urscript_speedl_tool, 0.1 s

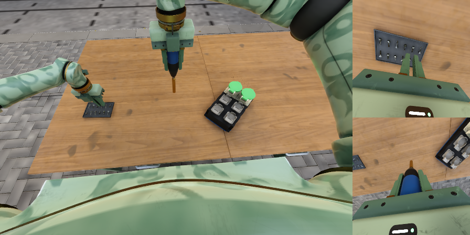R -11 275 338, 1 100 -1, 100 -1 9, 36. L -394 514 344, 0 100 0, 100 0 3, 9. Base. Camera 564, 0 89 45, 100 0 0

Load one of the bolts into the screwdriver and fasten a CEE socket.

speedl(in_tool([0.049, -0.157, 0.035, 0.00, 0.00, 0.00]), a=5) # right
rq_move(194) # right
speedl(in_tool([-0.003, -0.002, 0.014, 0.00, 0.00, 0.00]), a=5) # left
rq_move(233) # left
set_base([0.000, 0.000, 0.00])
